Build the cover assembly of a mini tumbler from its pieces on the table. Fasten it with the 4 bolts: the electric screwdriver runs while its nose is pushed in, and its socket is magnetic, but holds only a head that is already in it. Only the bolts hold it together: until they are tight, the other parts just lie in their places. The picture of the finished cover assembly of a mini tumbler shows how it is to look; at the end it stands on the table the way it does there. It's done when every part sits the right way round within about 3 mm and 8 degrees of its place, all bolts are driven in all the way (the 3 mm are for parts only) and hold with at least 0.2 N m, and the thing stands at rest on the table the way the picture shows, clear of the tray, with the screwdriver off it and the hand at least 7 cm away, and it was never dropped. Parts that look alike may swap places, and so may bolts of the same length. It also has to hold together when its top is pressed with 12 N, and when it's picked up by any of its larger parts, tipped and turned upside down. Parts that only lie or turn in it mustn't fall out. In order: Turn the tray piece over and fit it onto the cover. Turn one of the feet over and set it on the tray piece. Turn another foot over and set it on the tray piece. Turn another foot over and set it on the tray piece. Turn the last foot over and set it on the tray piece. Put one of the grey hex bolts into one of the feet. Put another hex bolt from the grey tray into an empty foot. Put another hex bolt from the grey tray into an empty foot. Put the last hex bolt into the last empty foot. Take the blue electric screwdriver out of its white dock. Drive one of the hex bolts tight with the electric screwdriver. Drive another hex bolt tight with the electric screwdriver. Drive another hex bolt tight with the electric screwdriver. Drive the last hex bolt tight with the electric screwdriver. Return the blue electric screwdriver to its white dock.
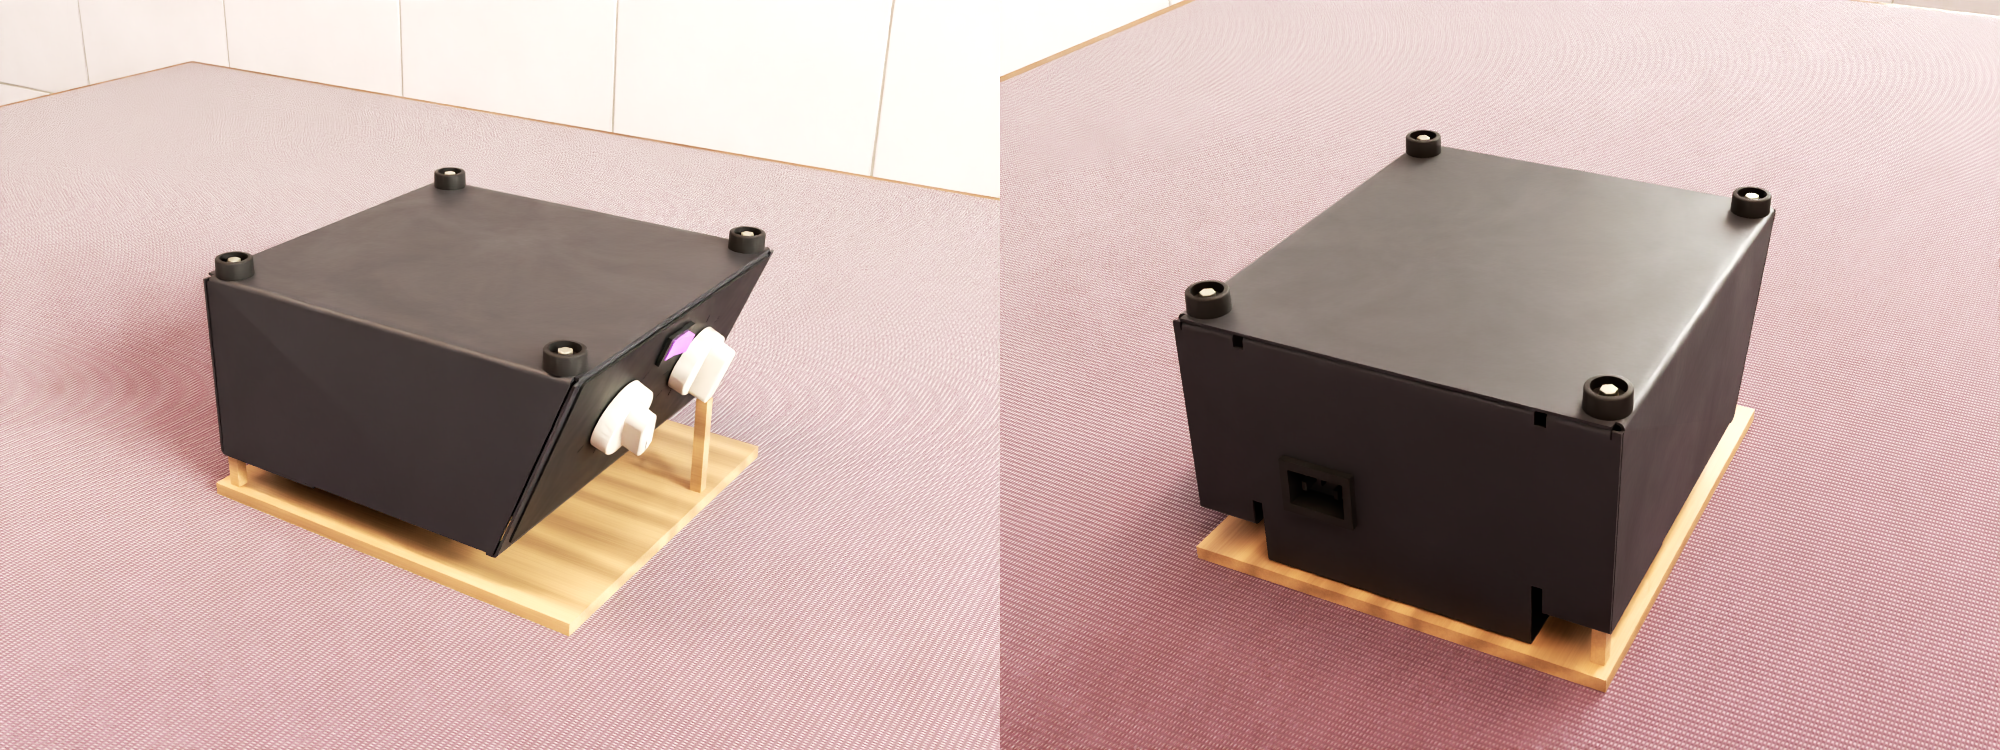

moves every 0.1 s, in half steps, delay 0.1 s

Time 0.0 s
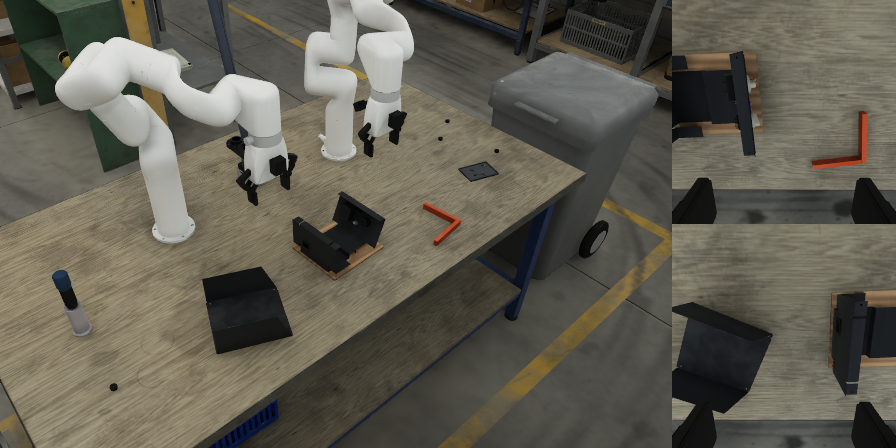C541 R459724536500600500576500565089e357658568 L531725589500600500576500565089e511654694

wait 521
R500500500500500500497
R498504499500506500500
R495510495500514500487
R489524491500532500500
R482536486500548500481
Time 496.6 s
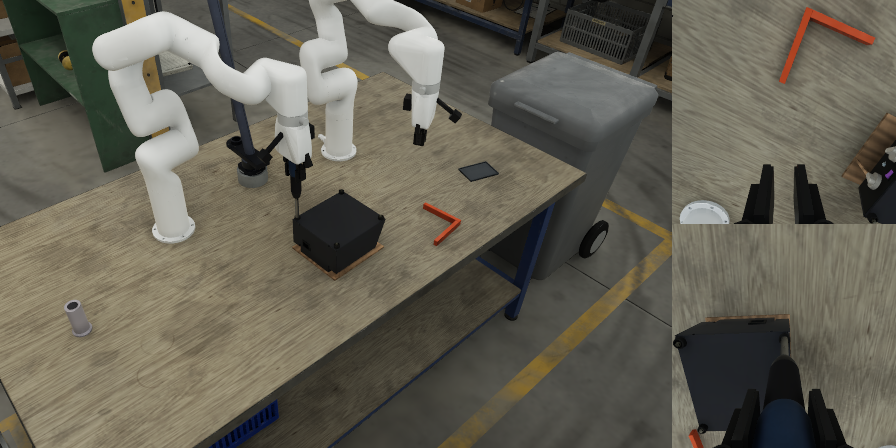C541 R473729564501600499435501576034e372655597 L562733615501600498465499406014e498654700

hold
R498510501
hold
hold
Re505502511
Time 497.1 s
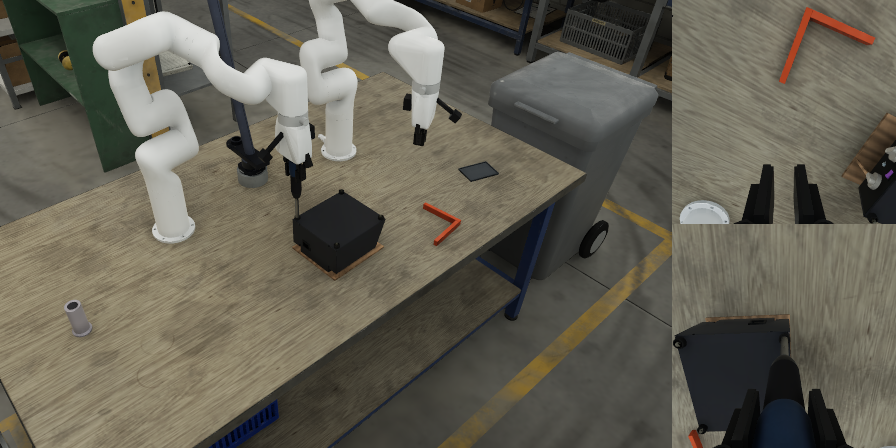C541 R473729564501600499435501576034e371655598 L562733615501600498465499406014e498654700

R500508500
R500506500
R500502500
R500500500
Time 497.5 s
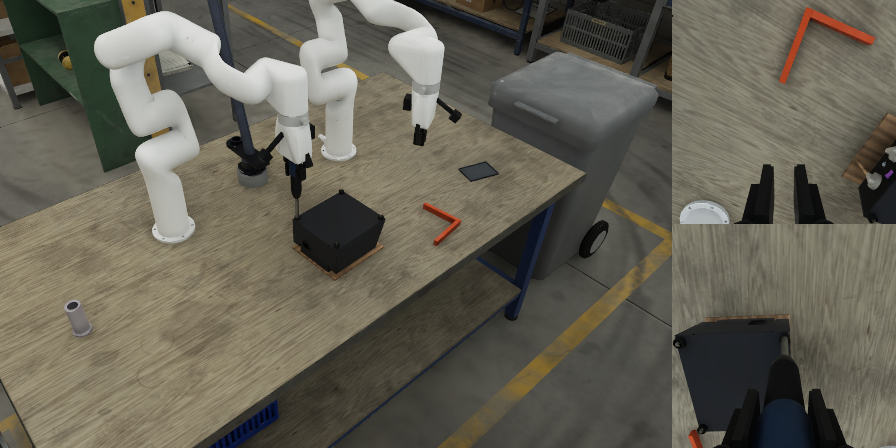C541 R473728564500600499435501576034e372656599 L562733615501600498465499406014e498654700

R500498500
hold
hold
hold
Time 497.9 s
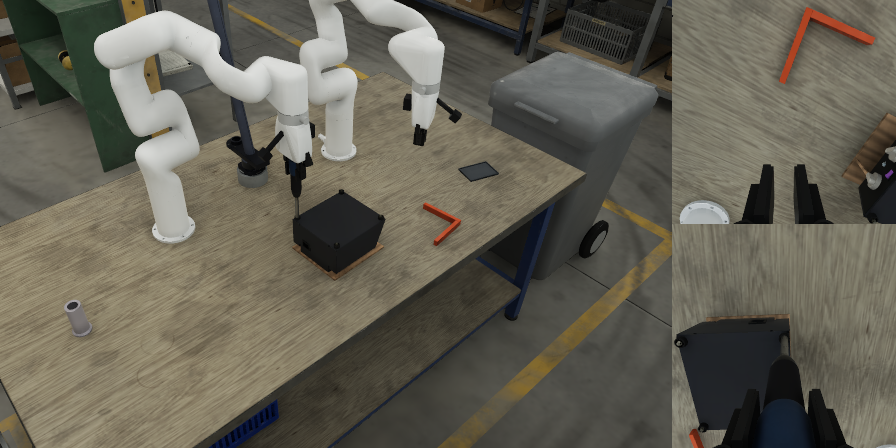C541 R473728564500600499435501576034e372656599 L562733615501600498465499406014e498654700

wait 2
R500504500
R500506500
R500508500
hold
R500508500
hold
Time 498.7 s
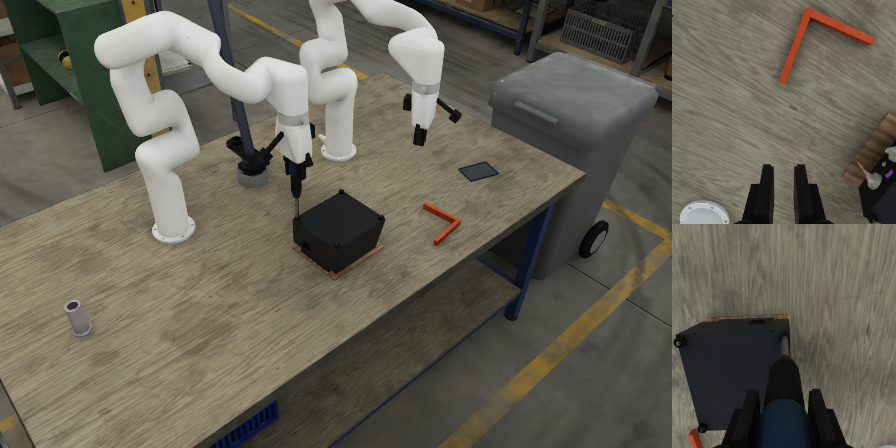C541 R473728564500600499434501575034e372656599 L562733615501600498465499406014e498654700

R500508500
R500508500
R500510500
hold
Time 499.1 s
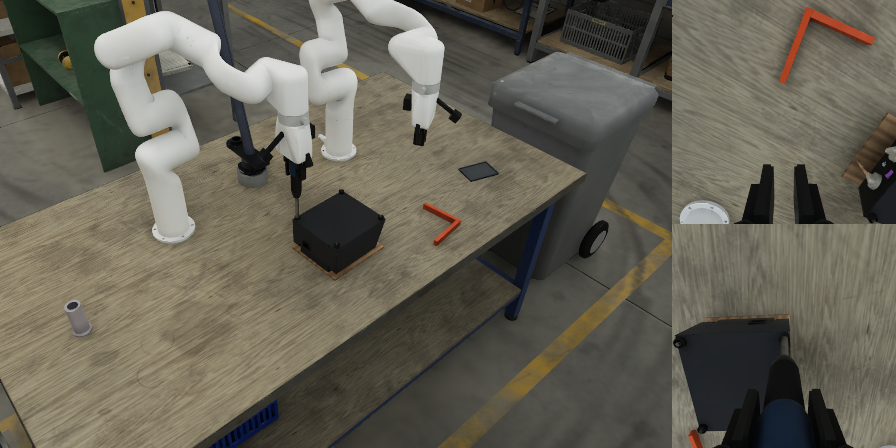C541 R473728564500600499435501576034e372655599 L562733615501600498465499406014e498654700

hold
hold
hold
hold
hold
R500510500
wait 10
R498506501
R500502500
R500500500
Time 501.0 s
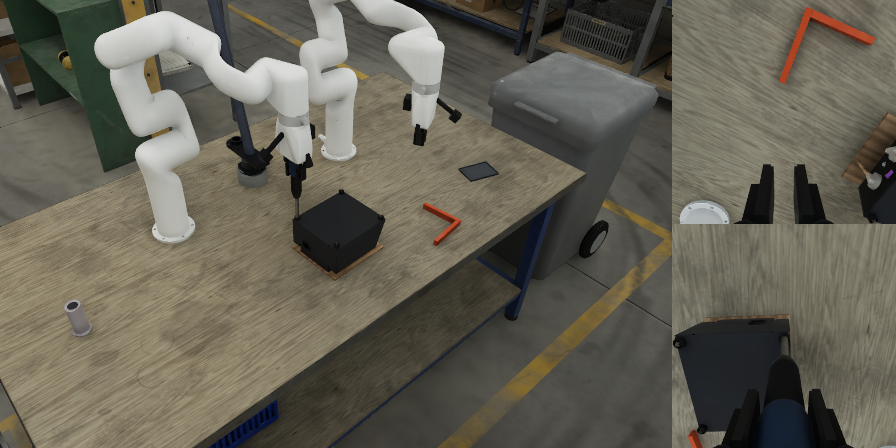C541 R473728564500600499435501576034e372656599 L562733615501600498465499406014e498654700

R500498500
R498500501
hold
hold
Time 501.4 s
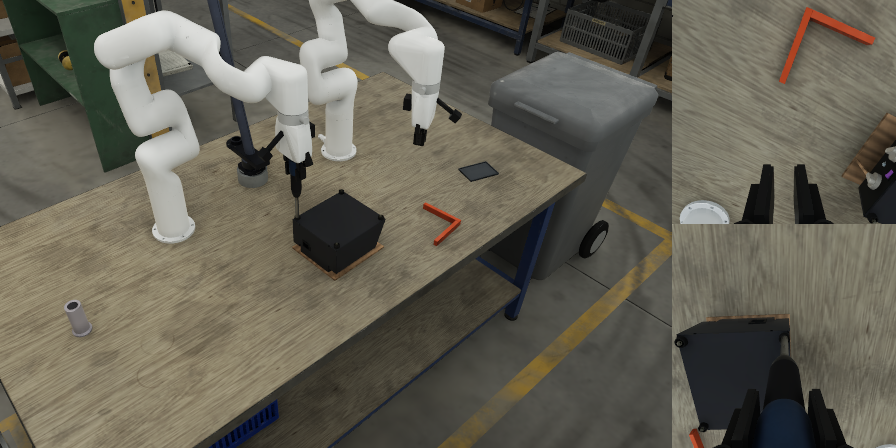C541 R473728564501600499435501576034e372656599 L562733615501600498465499406014e498654700

hold
hold
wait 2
R500506500
R500508500
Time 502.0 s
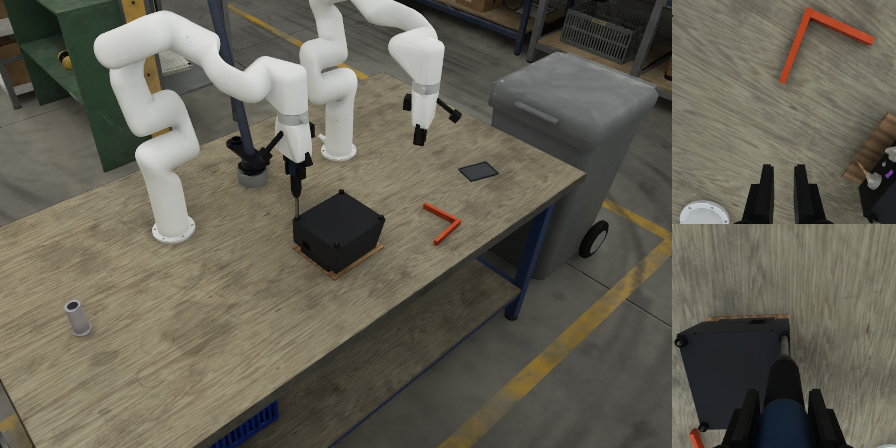C541 R473728564501600499435501576034e372656599 L562733615501600498465499406014e498654700

hold
R500508500
hold
R500508500
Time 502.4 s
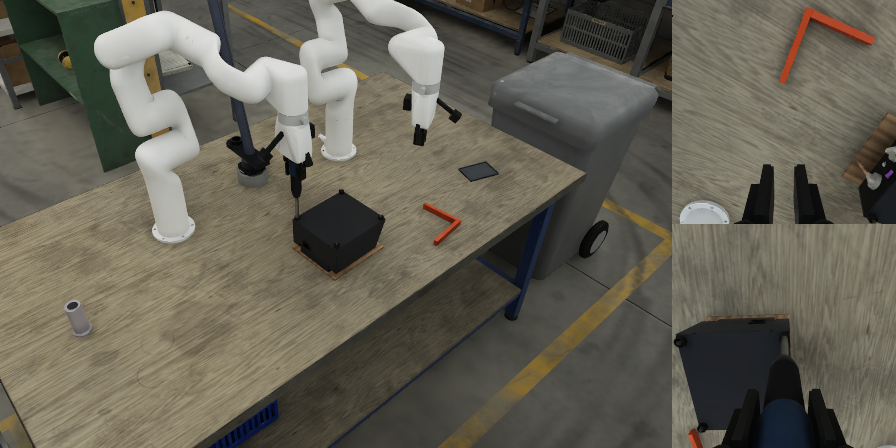C541 R473728564500600499434501575034e372656599 L562733615501600498465499406014e498654700

hold
R498508501
hold
R498510501
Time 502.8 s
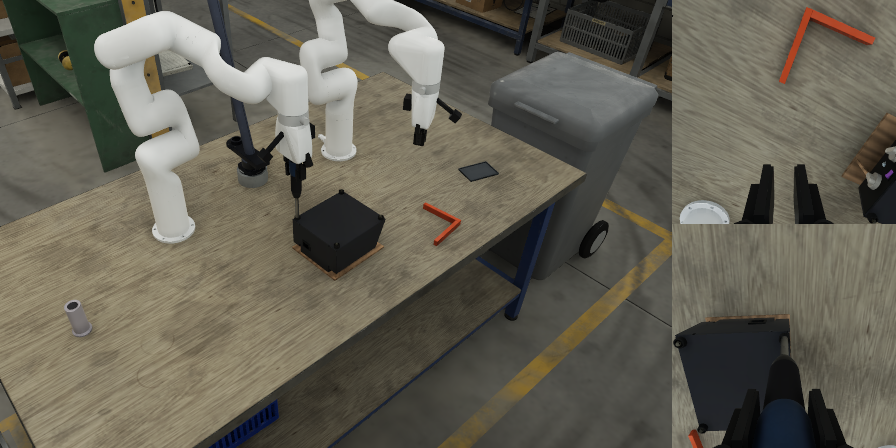C541 R473728564501600499434501576034e372656599 L562733615501600498465499406014e498654700

hold
hold
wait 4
R500510500
hold
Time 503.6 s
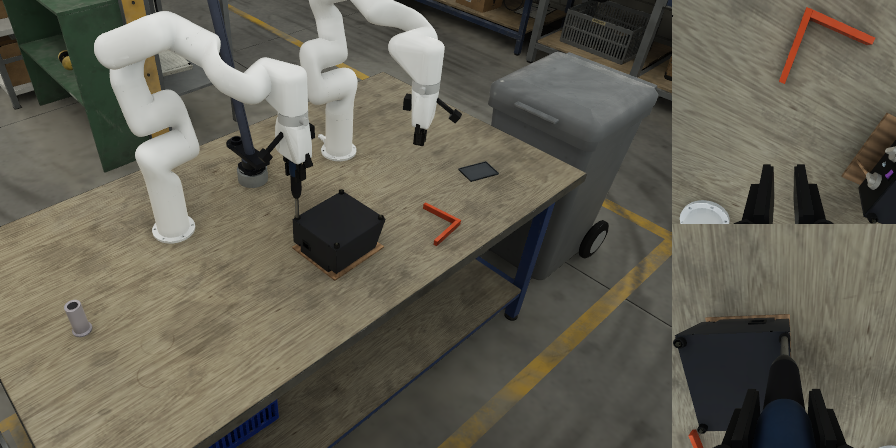C541 R473729564501600499435501576034e372656599 L562733615501600498465499406014e498654700

hold
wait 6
R500506500
R500502500
R500498500
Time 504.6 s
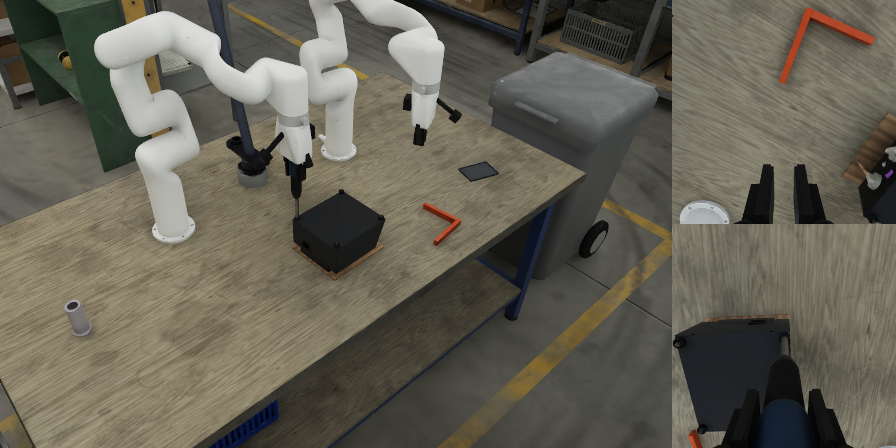C541 R473728564500600499435501576034e372655599 L562733615501600498465499406014e498654700

R498498501
hold
R500500500
hold
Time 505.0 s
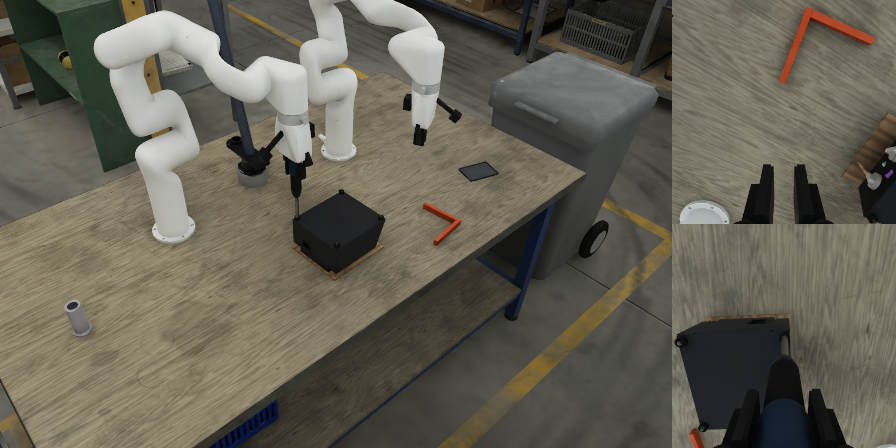C541 R473728564501600499435501576034e372656599 L562733615501600498465499406014e498654700

hold
hold
R500502500
R500504500
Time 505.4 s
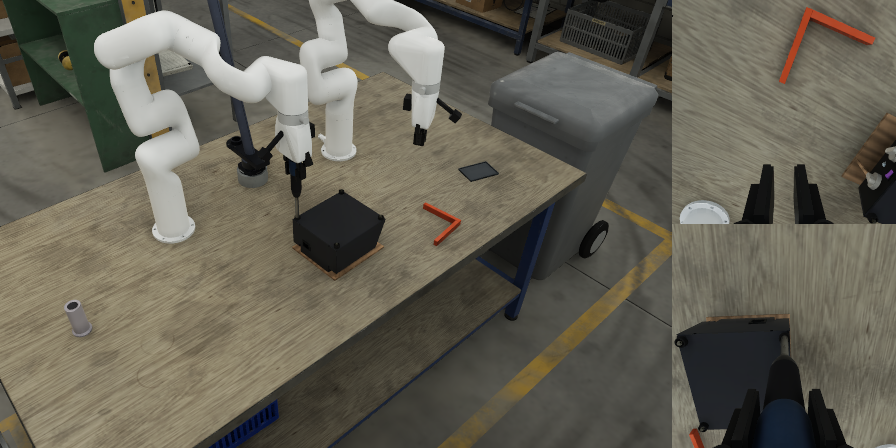C541 R473728564501600499435501576034e372656599 L562733615501600498465499406014e498654700

R500506500
R500508500
R500508500
R500508500
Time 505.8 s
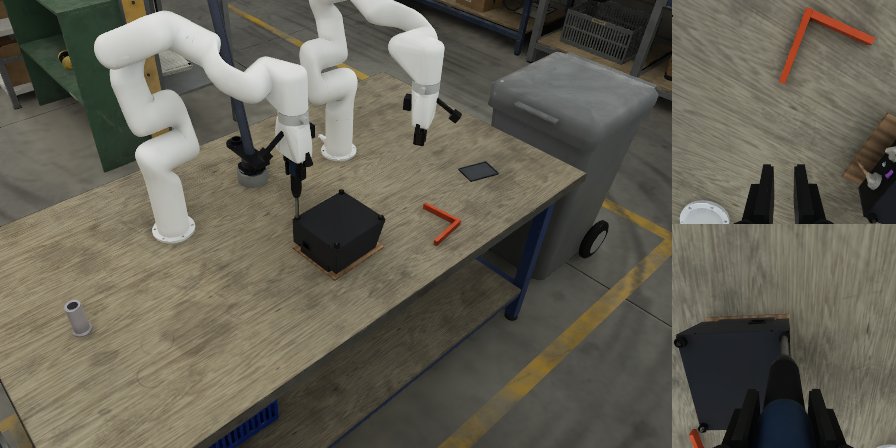C541 R473728564500600499434501575034e372656599 L562733615501600498465499406014e498654700

R500508500
R498510501
hold
hold
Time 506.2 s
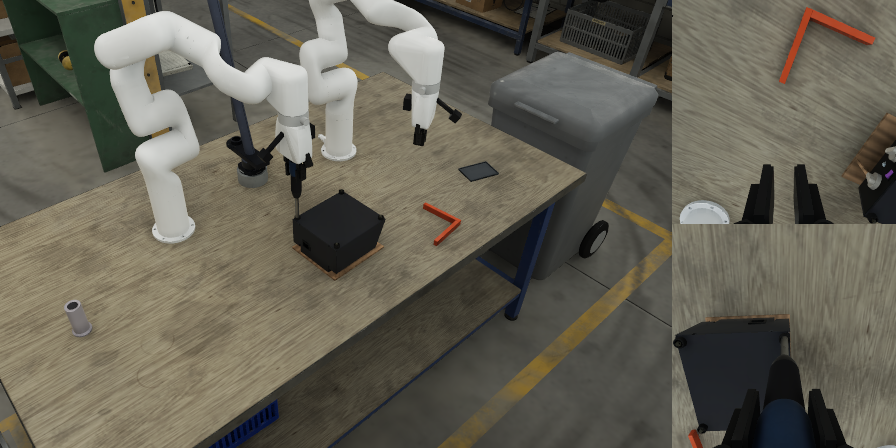C541 R473728564501600499434501576034e372656599 L562733615501600498465499406014e498654700

R500508500
hold
hold
hold
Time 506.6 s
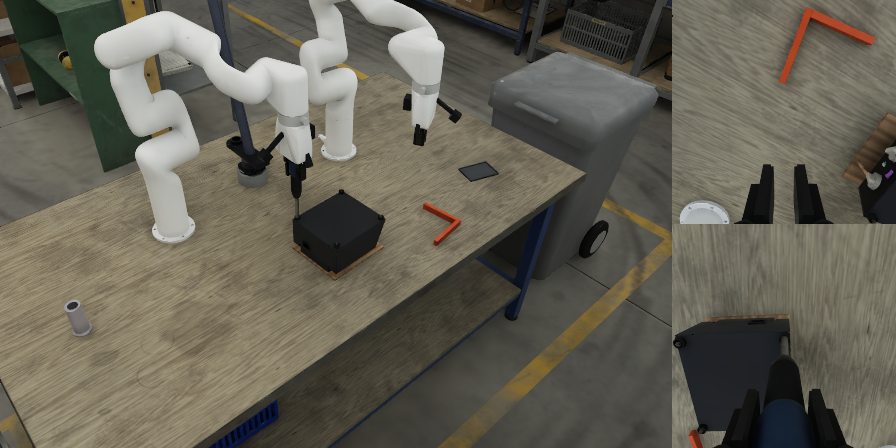C541 R473728564500600499435501576034e372656599 L562733615501600498465499406014e498654700

R498510501
hold
hold
hold
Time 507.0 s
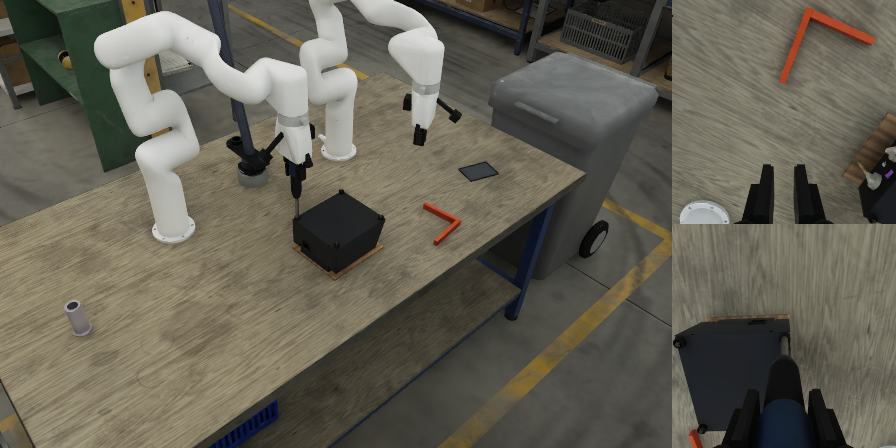C541 R473729564501600499435501576034e372656599 L562733615501600498465499406014e498654700

hold
hold
hold
hold
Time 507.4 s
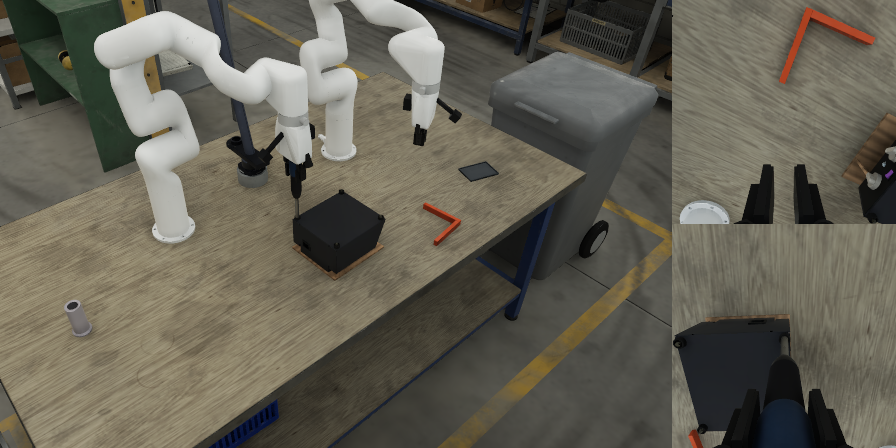C541 R473729564501600499435501576034e372656599 L562733615501600498465499406014e498654700

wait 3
Re504502507
R500508500
R500504500
R498500501
R498498501
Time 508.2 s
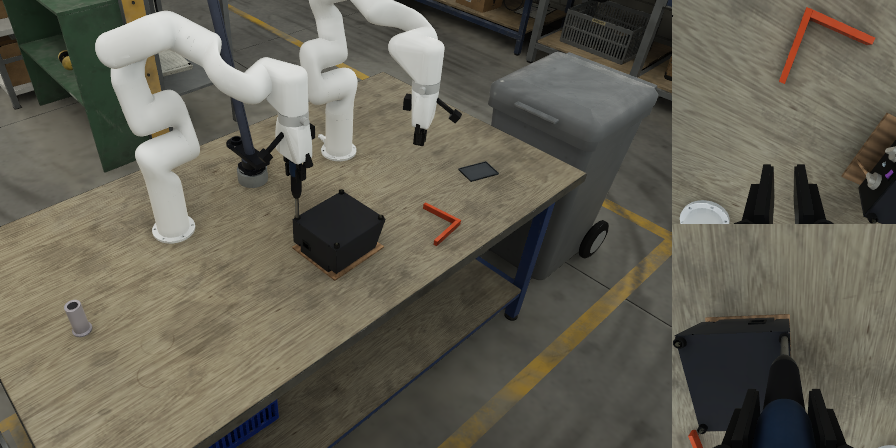C541 R473728564501600499435501576034e372656600 L562733615501600498465499406014e498654700

hold
hold
R500502500
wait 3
R500504500
R500506500
R500508500
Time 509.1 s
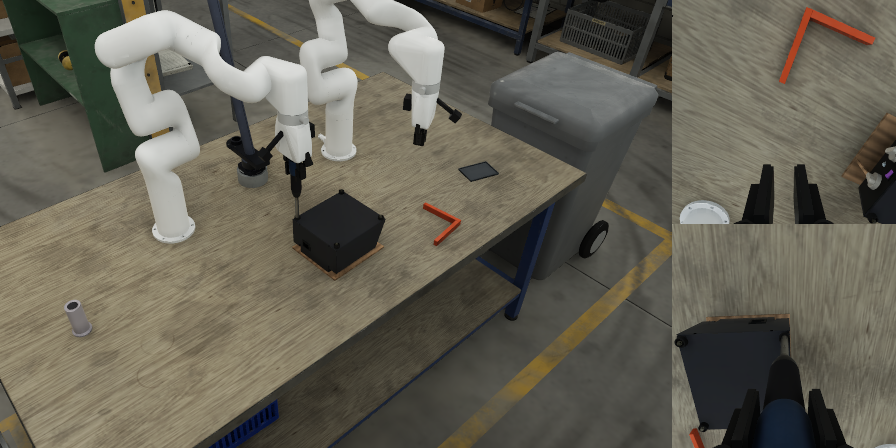C541 R473728564501600499435501576034e372656600 L562733615501600498465499406014e498654700

R498508501
R498508501
R498508501
R500510500
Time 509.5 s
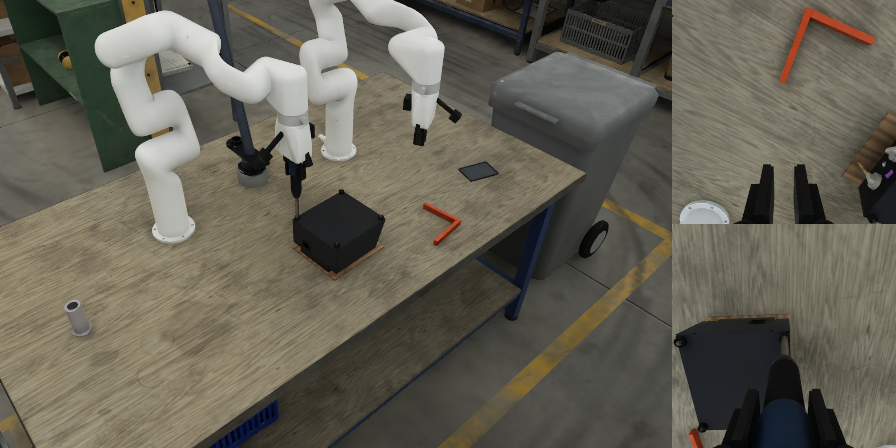C541 R473728564501600499434501575034e372656600 L562733615501600498465499406014e498654700

hold
hold
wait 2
R498510501
hold
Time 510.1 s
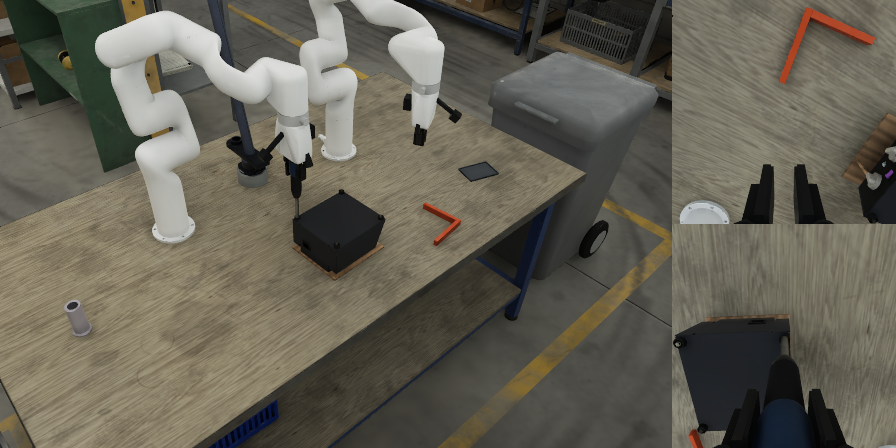C541 R473728564501600499435501576034e372656600 L562733615501600498465499406014e498654700

hold
hold
hold
hold
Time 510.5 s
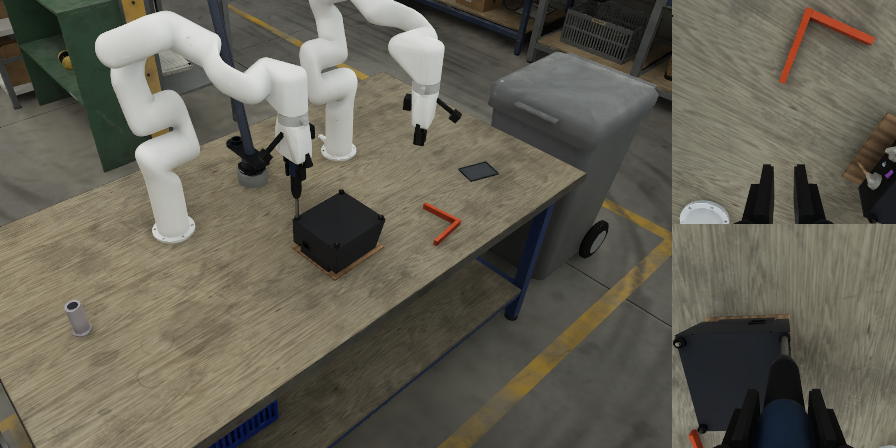C541 R473729564501600499435501576034e372656600 L562733615501600498465499406014e498654700

R500510500
hold
hold
hold
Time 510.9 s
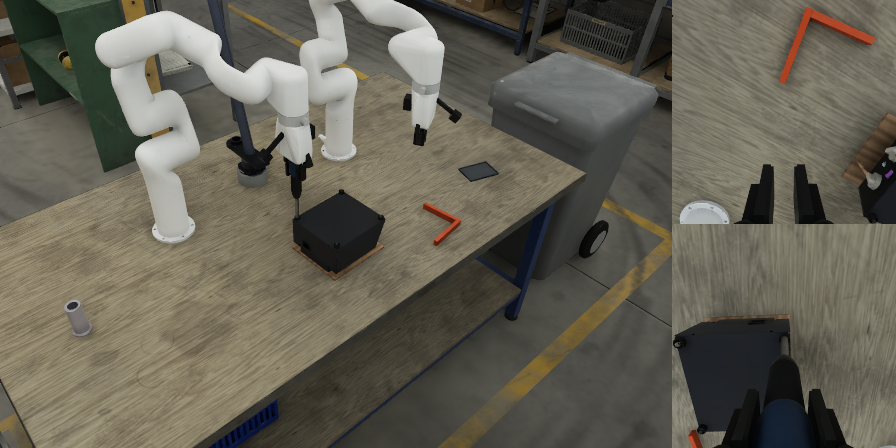C541 R473729564500600499435501576034e373656600 L562733615501600498465499406014e498654700

hold
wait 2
R498506501
R498502501
R500500500
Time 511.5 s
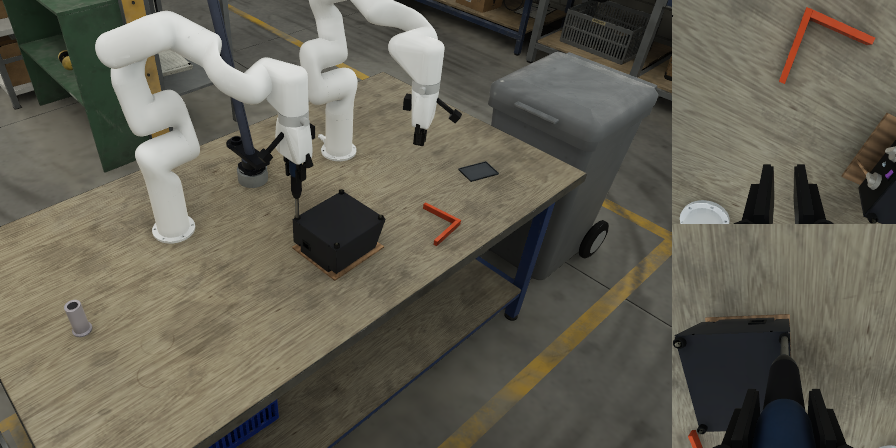C541 R473728564501600499435501576034e372656600 L562733615501600498465499406014e498654700

R500498500
hold
hold
hold
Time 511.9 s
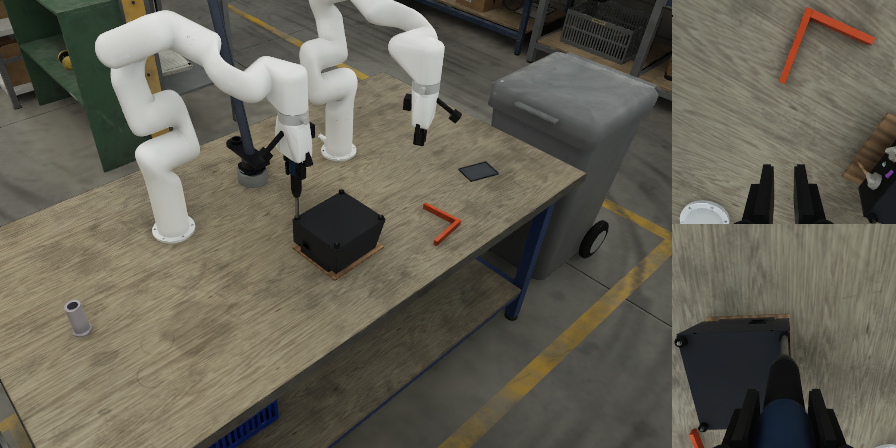C541 R473728564501600499435501576034e372656600 L562733615501600498465499406014e498654700

hold
R500502500
hold
R500504500
R500506500
R500508500
R500508500
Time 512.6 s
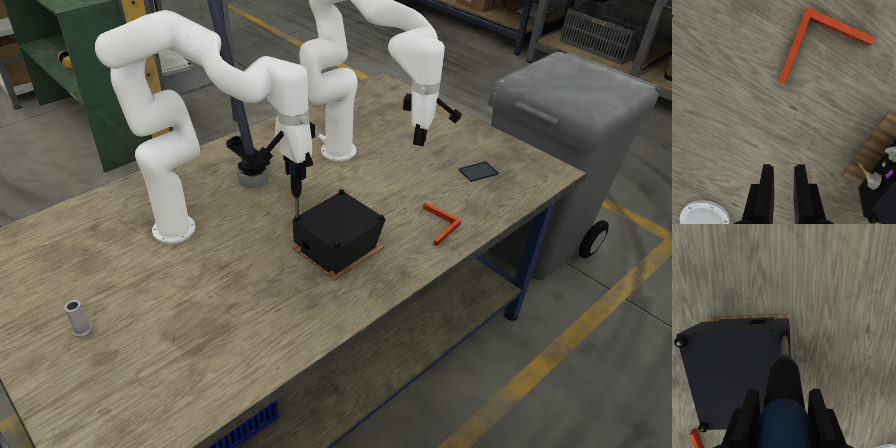C541 R473728564500600499435501576034e372656600 L562733615501600498465499406014e498654700

R500508500
R498508501
R498508501
R498510501
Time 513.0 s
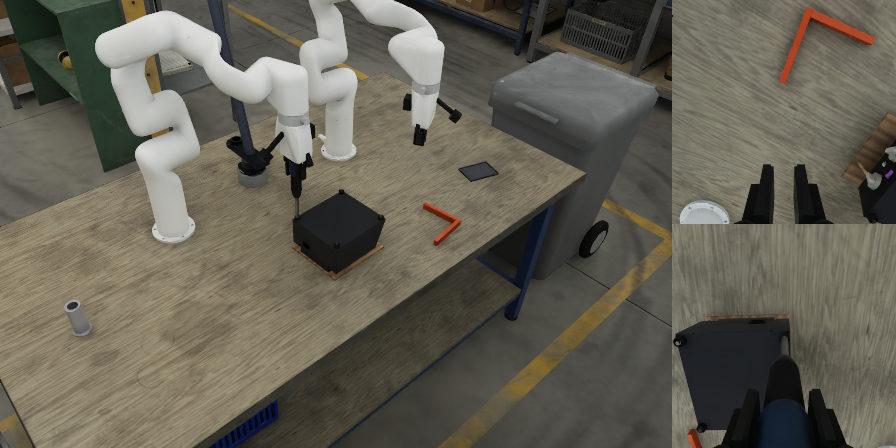C541 R473728564501600499434501576034e372656600 L562733615501600498465499406014e498654700

hold
hold
R500508500
hold
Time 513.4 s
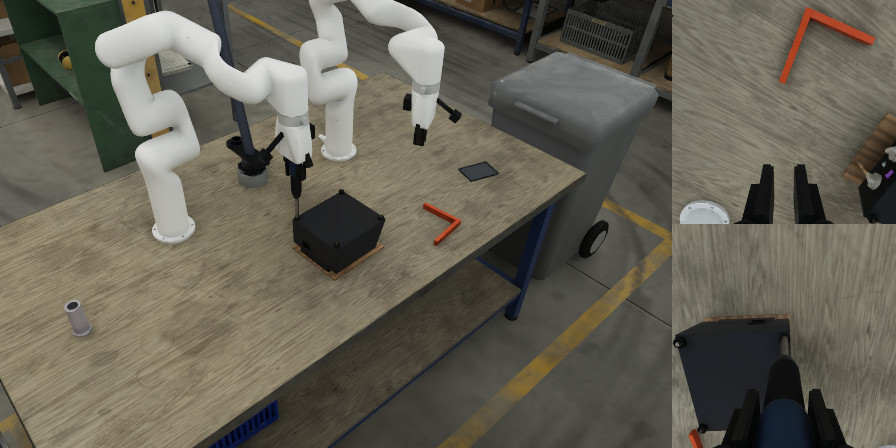C541 R473728564501600499435501576034e372656600 L562733615501600498465499406014e498654700

R500510500
hold
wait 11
R498508501
R498506501
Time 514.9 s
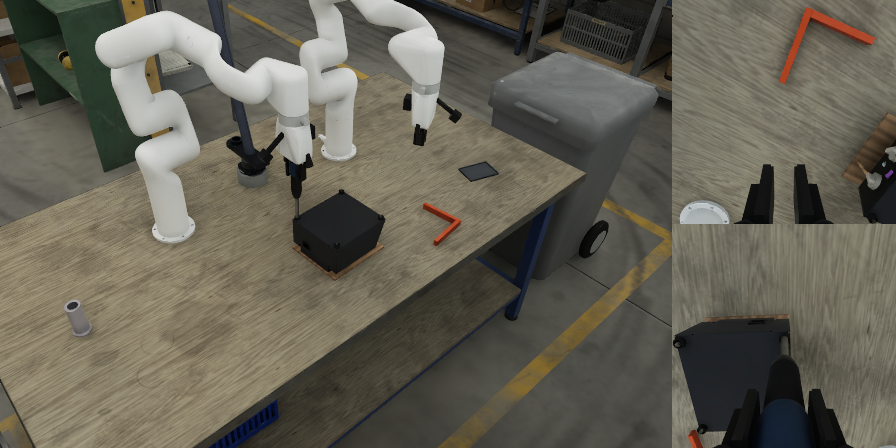C541 R473729564500600499435501576034e373656600 L562733615501600498465499406014e498654700

R498502501
R498500501
R498500501
R498502501
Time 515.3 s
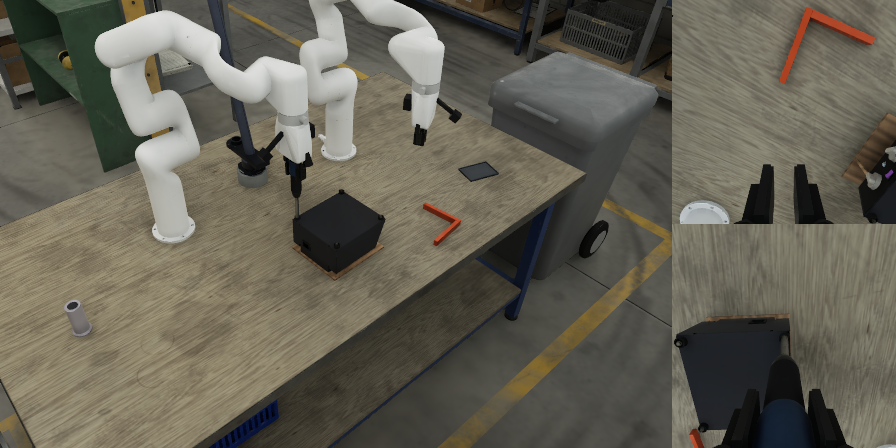C541 R473728564501600499435501576034e372656600 L562733615501600498465499406014e498654700

hold
hold
hold
hold
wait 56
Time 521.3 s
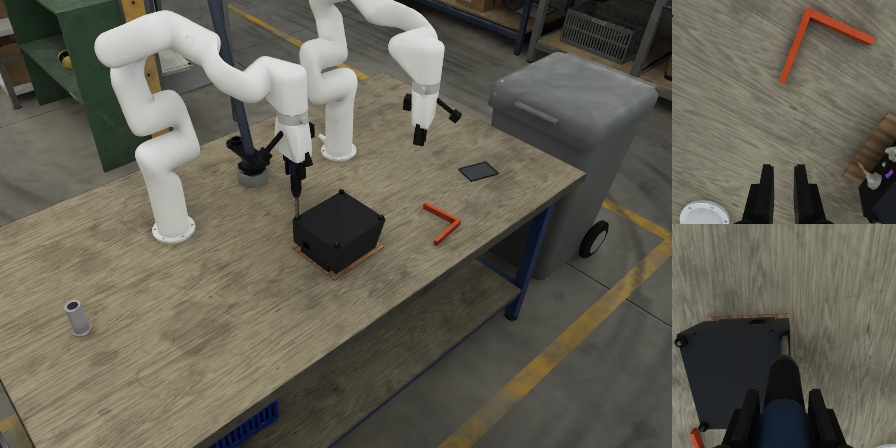C541 R473728564501600499435501576034e372656600 L562733615501600498465499406014e498654700

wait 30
R500502500
R500498500
R500492500
R500482500
R503470497
R511462489501496502500
R521468478501488502500
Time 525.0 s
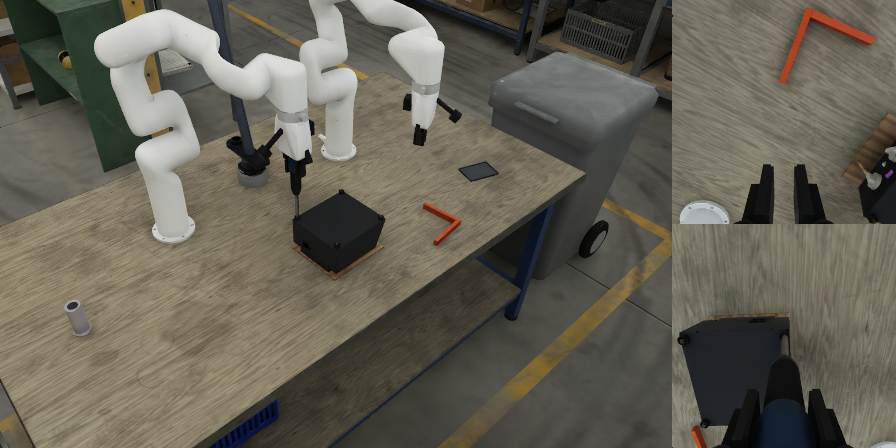C541 R474723564501600499434501575034e373656599 L562733615501600498465499406014e498654700

R536472463500480500500
R548480449500474500500
R557490435500470500500
R565496428500464500500
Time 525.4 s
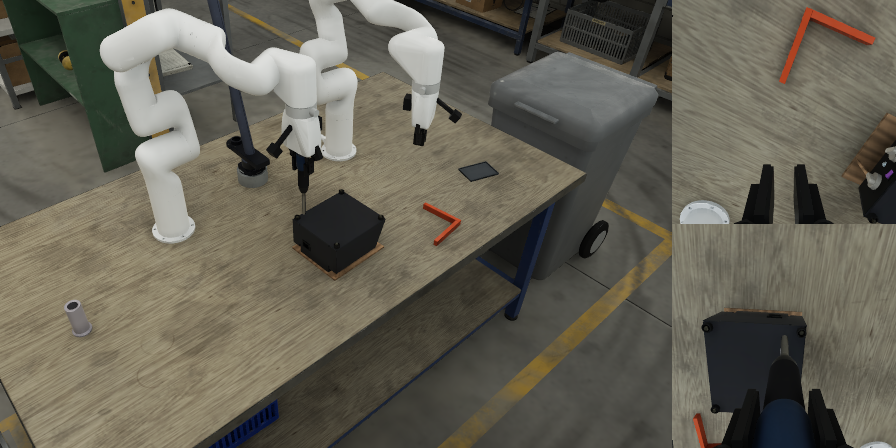C541 R482719556500600499424501565034e382654589 L562733615501600498465499406014e498654700

R565500428499462498500
R562502431499464498500
R557500435499468498500
R546500448500476500500
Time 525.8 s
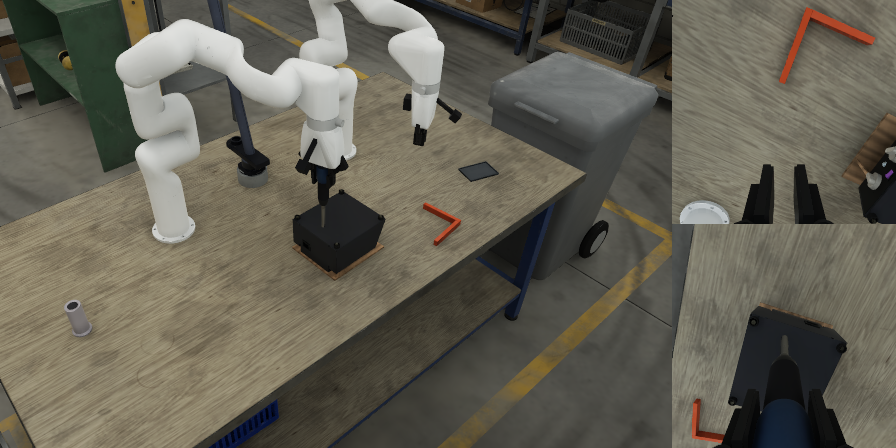C541 R495720542501600499410501543034e394656575 L562733615501600498465499406014e498654700

R532498464500482500500
R521496480499490498500
hold
hold
